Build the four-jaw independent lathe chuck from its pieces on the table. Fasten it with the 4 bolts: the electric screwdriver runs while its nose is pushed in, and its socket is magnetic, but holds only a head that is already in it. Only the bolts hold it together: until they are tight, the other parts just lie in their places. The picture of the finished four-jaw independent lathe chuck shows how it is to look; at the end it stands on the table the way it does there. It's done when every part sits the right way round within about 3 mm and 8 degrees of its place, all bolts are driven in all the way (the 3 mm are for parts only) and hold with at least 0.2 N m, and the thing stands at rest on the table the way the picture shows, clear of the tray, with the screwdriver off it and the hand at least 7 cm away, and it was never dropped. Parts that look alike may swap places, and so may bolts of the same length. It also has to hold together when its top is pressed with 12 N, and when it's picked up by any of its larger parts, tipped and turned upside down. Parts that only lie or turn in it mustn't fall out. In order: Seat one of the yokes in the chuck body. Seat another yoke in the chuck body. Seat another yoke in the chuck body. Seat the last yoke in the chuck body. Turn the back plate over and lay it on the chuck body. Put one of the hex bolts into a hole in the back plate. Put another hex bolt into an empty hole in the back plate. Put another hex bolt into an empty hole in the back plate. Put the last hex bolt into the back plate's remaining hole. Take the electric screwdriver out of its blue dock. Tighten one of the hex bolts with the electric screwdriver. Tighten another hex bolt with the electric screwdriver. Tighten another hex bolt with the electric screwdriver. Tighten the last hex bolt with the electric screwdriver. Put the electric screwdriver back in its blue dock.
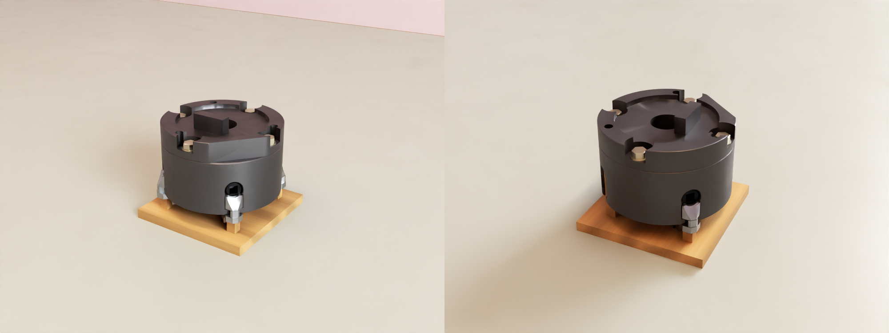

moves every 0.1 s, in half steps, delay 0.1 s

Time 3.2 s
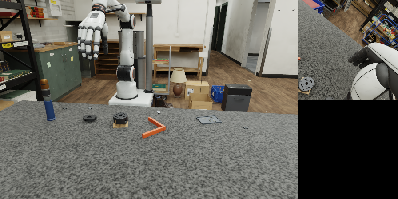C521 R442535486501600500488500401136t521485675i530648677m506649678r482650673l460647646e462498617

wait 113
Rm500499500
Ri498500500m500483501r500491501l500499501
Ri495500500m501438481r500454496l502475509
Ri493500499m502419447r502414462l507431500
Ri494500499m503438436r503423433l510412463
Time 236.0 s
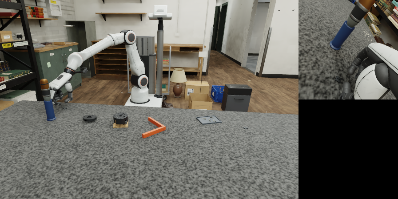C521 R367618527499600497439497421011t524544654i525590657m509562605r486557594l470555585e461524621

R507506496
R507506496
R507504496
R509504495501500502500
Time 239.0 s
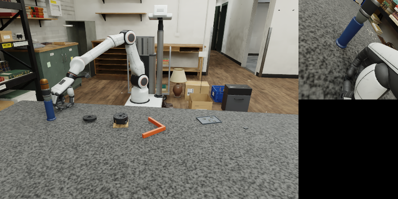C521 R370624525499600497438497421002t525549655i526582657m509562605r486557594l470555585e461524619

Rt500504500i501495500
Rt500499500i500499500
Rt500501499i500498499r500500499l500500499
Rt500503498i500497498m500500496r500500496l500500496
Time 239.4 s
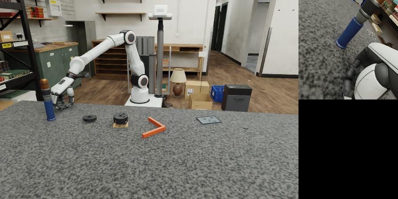C521 R370624524499600497439497421000t524550655i526580657m509562605r486557593l470555584e461524619

Rl501500496
Rt501504498i501496498m500500495r500500496l501501496
R501498502m500500495r500500496l501501496
R501494502r500500496
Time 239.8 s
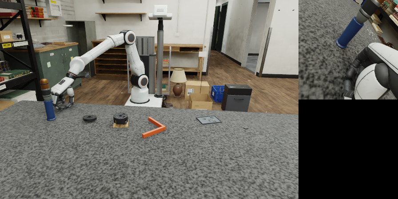C521 R370624524499600497439497421000t525550655i526580656m509562599r486557588l471556579e461524619

R501490502m500500496r500501496l500500497
R501486502m500500496r500501496l500501497
R501484502m500500496
R501480502m500501497r499501497l500501498
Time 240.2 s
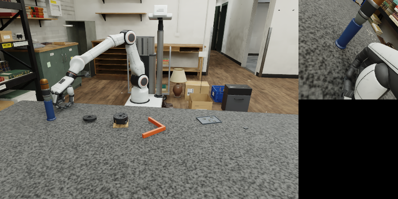C521 R370622525499600497439497421000t525550655i526580656m509562594r486558583l470557575e461524620

R500482500m500501498r499502498l499501499
R502488499
R502494499r500502499
hold
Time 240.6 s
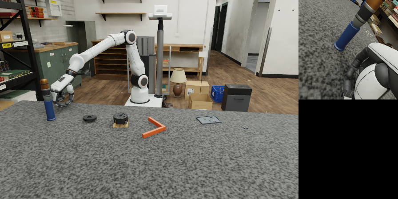C521 R370620524499600497439497421000t525550655i526580656m509563592r486560582l469558574e462524620

hold
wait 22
R507496501500498500500
R517494498500496500500
R537488494500492500500
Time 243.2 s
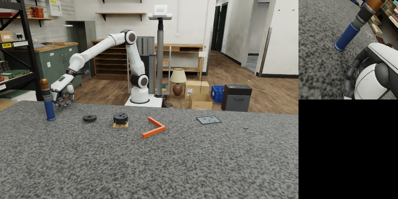C521 R371619524499600497440497420000t525550655i526580656m509563592r486560581l469558574e463524621

R562484492502488499500
R581478491503484501500
R591476488503482501500
R601474485504480498500
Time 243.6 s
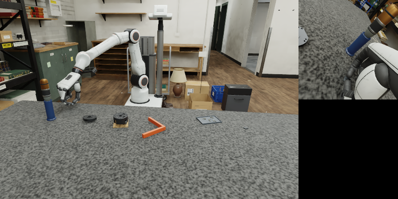C521 R387615522498600498449497414000t525550655i526580656m509563592r486560581l469558574e471522626

R605474485503478496500
R608476486503478496500
R607482484503478496500
R608488486503478496500
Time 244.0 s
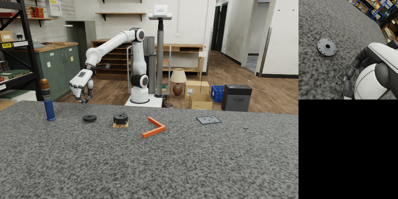C521 R410610519498600500463499407000t525550655i526580656m509563592r486560581l469558574e478520633

R603490488503476496500
R604486490501476497500
R608484490500476496500
R610484489500476496500
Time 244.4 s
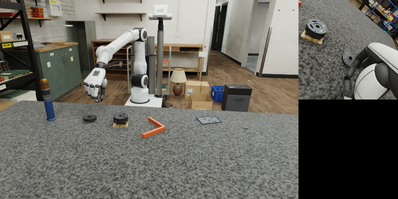C521 R433608517498600501480500402000t525550655i526580656m509563592r486560581l469558574e483520640

R607486488500476496500
R607488493500476496500
R607490497500476496500
R606492498500476496500
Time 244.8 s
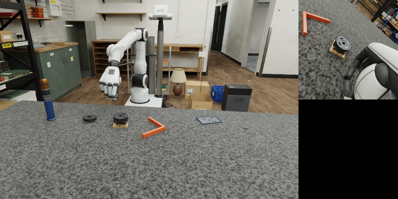C521 R454606515499600501496501400000t525550655i526580656m509563592r486560581l469558574e484521644

R602492500502474495500
R600490501502474495500
R604490499500474496500
R606490503498476496500
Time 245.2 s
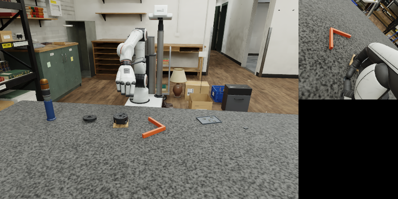C521 R479604516499600501517501401000t525550654i526580656m509563592r486560581l469558574e482521648

R605488505498476496500
R601486507498476496500
R601488507497474495500
R595490508497476495500
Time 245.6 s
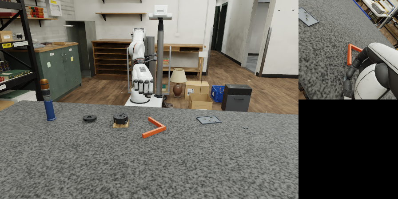C521 R499602517499600500532500405000t525550654i526580656m509563592r486560581l469558574e481521650

R584492509498480496500
R567492507498484496500
R547494507498490496500
R528496506500494496500
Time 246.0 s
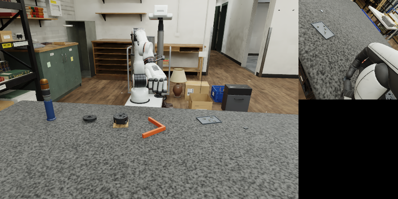C521 R517600519500600498545499411000t525550654i526580656m509563592r486560581l469558574e479521649

hold
hold
hold
hold
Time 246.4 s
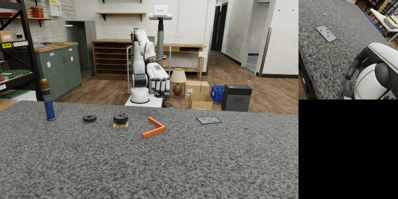C521 R518600519501600499547498412000t525550654i526580656m509563592r486560581l469558574e479521649

hold
B502495500
B505486500
B508475500
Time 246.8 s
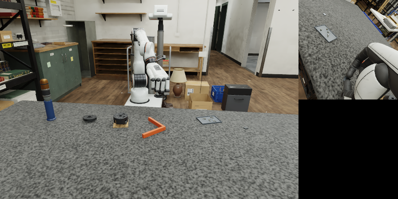C521 R516600519501600499547498411000t525550654i526580656m509563592r486560581l469558574e476521648

B511466501
B515457501
B518449501
B520443501
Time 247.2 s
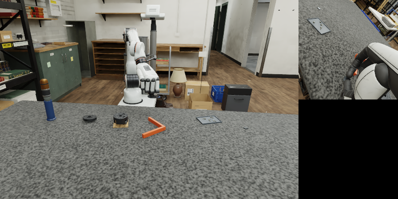C521 R497600515501600499547498412000t525550654i526580656m509563592r486560581l469558574e458521644

B520440501
B521437501
B521438501
B521439501
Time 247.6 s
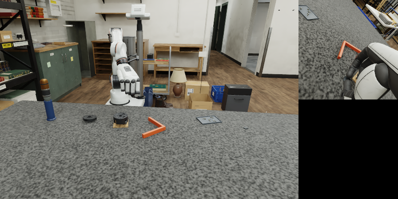C521 R470600509502600499547498412000t525550654i526580656m509563592r486560581l469558574e430521638

B520442501
B518447501
B516454501
B513463500
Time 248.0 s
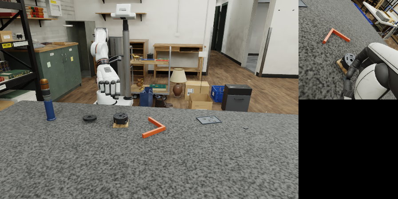C521 R447600504502600499547498412000t525550654i526580656m509563592r486560581l469558574e406521633

B510472500
B506483500
B502493500
hold
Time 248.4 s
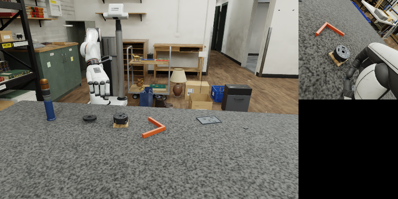C521 R438600502502600499547498412000t525550654i526580656m509563592r486560581l469558574e398521631

hold
hold
hold
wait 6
R498502501
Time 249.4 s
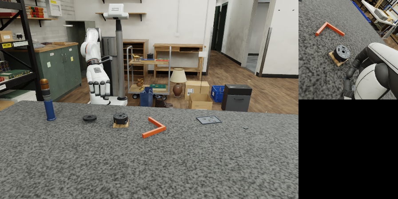C521 R438600502502600499547498412000t525550654i526580656m509563592r486560581l469558574e398521631

R498514501e500516500
R498532501e500534500
R500546500e500548500
R500546500e500550500
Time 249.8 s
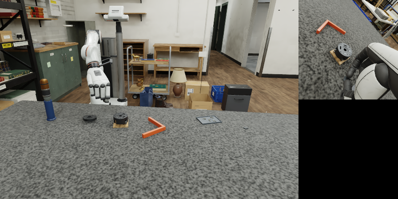C521 R438607502502600499547498412000t525550654i526580656m509563592r486560581l469558574e398527631

R499542503e501548502
R498530501e499538503
R498514501
hold
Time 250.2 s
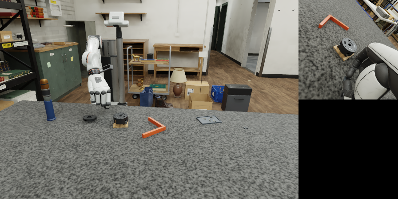C521 R438613502502600499547498412000t525550654i526580656m509563592r486560581l469558574e398535631

hold
hold
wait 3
R505502504500496500500
R509506509500492500500
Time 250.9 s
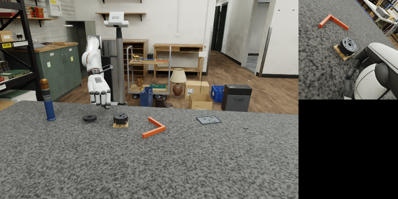C521 R438613502502600499548498412000t525550654i526580656m509563592r486560581l469558574e398534631

R519510515499486498500
R528516519499480498500
R537522523499478498500
R540526524499476498500
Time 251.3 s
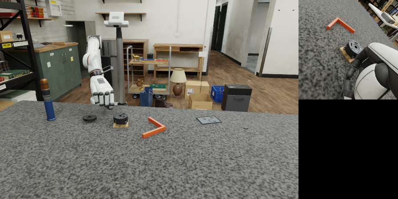C521 R444616506502600498558497418000t525550654i526580656m509563592r486560581l469558574e397534631

R532524522499480498500
R520522516499484498500
R511518508
R504514503502496499500
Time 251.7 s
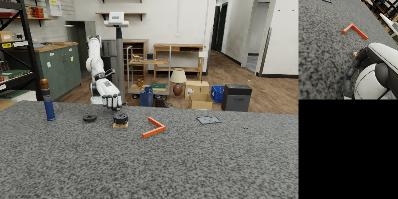C521 R450622510502600497569497427000t525550654i526580656m509563592r486560581l469558574e397534630

R499508503
R498504501
hold
hold
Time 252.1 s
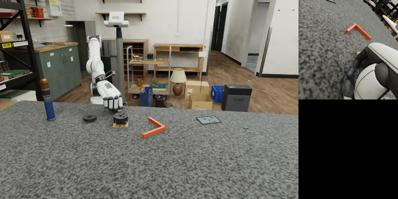C521 R450624510502600498569497428000t525550654i526580656m509563592r486560581l469558574e398534629

Rt501504499
hold
hold
hold
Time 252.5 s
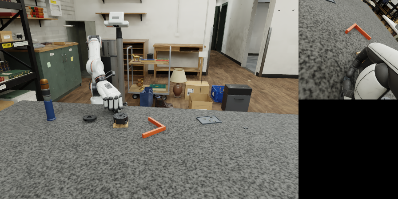C521 R450624510503600498569497428000t525550655i526579656m509563592r486560581l469558574e398534629

R501500502
R501502502
R498504501
R498504501
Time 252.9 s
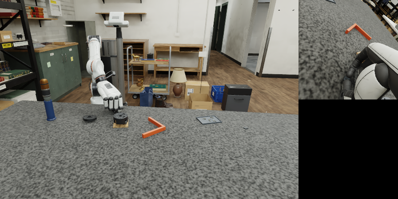C521 R451624510503600498569497428000t525550655i526579656m509563592r486560581l469558574e398534629

R500504500t500504498
R498498501
R498498501
hold
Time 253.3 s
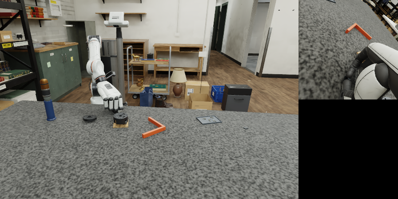C521 R450624510503600498569497428000t525550655i526579656m509563592r486560581l469558574e398534629

hold
hold
hold
Ri500497499
Rt500502499i500498499
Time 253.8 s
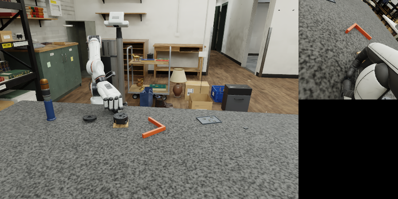C521 R450624510503600498569497428000t525550655i526579656m509563592r486560581l469558574e398534629

Rt500499500i501500500
Ri500501500
Rt500498500i500502500
Ri499503500m500500501r500500501
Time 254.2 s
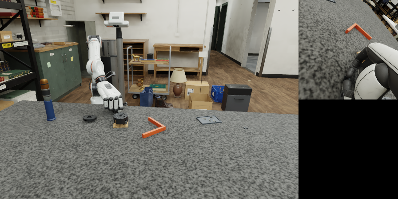C521 R450624510503600498569497428001t525549655i526580656m509563592r486560581l469558574e398534629

Rt500501500m500499506r500498506l500499502
Rt500498500i499505500m499500508r500499505l501496505
Rm500500505r500500506l501498507
Rt499498500m500500503r500501505
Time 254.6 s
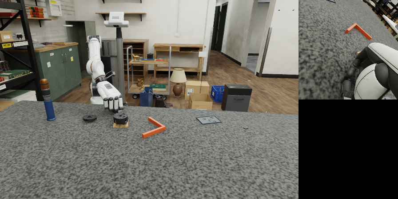C521 R450624510503600498569497428004t525548655i525585656m509562598r486559586l469555578e398534629

Ri499500500m500500503r500500503l500501504
Rt500497500i500503500r500500503
Rt500497500m500500503r500499502l500500503
Ri500503500m500500503
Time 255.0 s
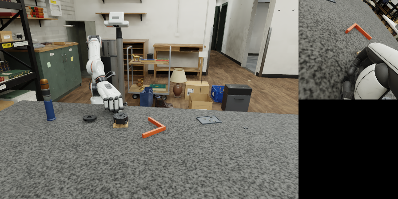C521 R450624510503600498569497428008t524546655i525588657m509562601r486559591l469556583e398534629

Rm500500503r500499501
Rr500499501
Rm500500502r500499501
Rr500499501
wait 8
R500496500
R498490501t500499500
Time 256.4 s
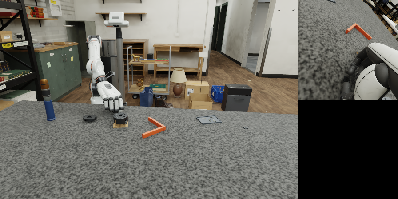C521 R450624510503600498569497428011t524544655i525590657m509562606r486557593l469556585e398534629

R498484501500504500500
R497480499502508499500
R497478499504512500500
R497476499507518501500
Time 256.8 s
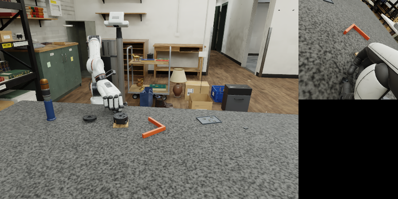C521 R450621510503600499566498425012t524543655i525590657m509562606r486557593l469556585e397534630

R498476496509524500500
R499478494512530501500
R499482494512532501500
R497484495512532501500
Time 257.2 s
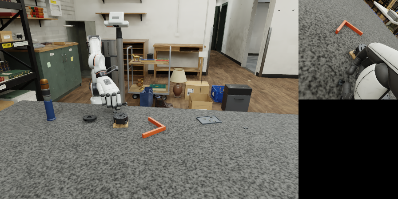C521 R450616509504600506550504414012t524543655i525590657m509562606r486557593l469556585e397534629

R498484496510532502500
R498486496508534502500
R499486498508536502500
R499490498508538502500
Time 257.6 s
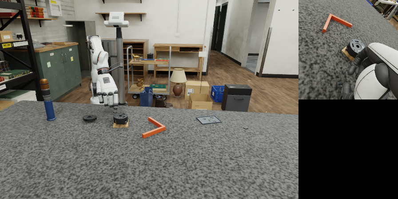C521 R450613508506599513526511404012t524543655i525590657m509562606r486557593l469556585e397534628

R501490497506538503500
R499492498506540503500
R500492500505542504500
R500494500505544504500
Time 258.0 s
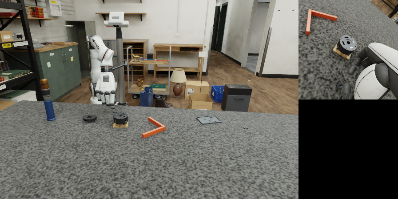C521 R449611508509598516496516401012t524543655i525590657m509562606r486557593l469556585e397534625

R502494499503546505500
R503494501503548505500
R502496504500550504500
R502498504498552505500
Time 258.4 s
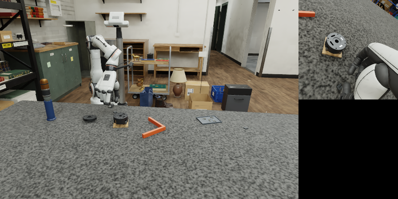C521 R450610508512598513461517409012t524543655i525590657m509562606r486557593l469556585e399534621

R503498505497552506500
R506500506495552507500
R506502506494552506500
R506504508494554506500
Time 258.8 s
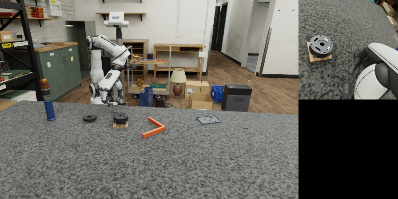C521 R450610509512599504428511431012t524543655i525590657m509562606r486557593l469556585e403534615

R506504511492554506500
R507506512490552507500
R506508511489550508500
R506510511489552508500
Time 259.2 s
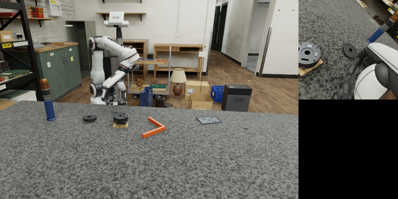C521 R451610510507599491406504465012t524543655i525590657m509562606r486557593l469556585e410535608

R507510512488552507500
R508510514486552508500
R508514514486550508500
R509516513484550508500
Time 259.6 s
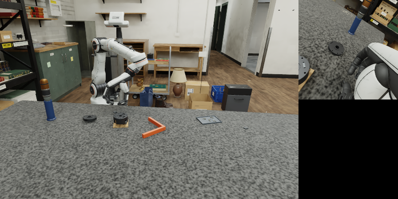C521 R452612512496598479400497504012t524543655i525590657m509562606r486557593l469556585e418537601

R509518513484550508500
R509520513482550509500
R509520513483550511500
R509520513483548511500
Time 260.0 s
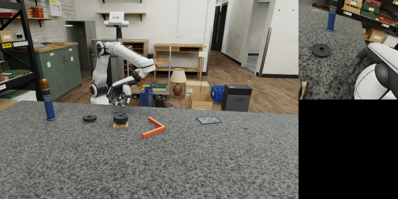C521 R454615514479593469409494541012t524543655i525590657m509562606r486557593l469556585e427542593

R508520511482544509500
R506518508486538508500
R504512507489528506500
R501508506493516504500
